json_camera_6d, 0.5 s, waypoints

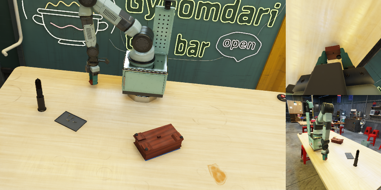R -314 -92 1897, -9 79 61, -49 -57 66, 45. Camera 1917, 9 -79 -61
{"arm": {"position": [-0.314, -0.092, 1.897], "rotation": [-0.869, 0.238, -0.434, -0.487, -0.568, 0.663], "gripper": 0.045}}

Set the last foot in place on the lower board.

{"arm": {"position": [-0.308, -0.022, 1.737], "rotation": [-0.871, 0.238, -0.430, -0.484, -0.570, 0.664], "gripper": 0.035}}
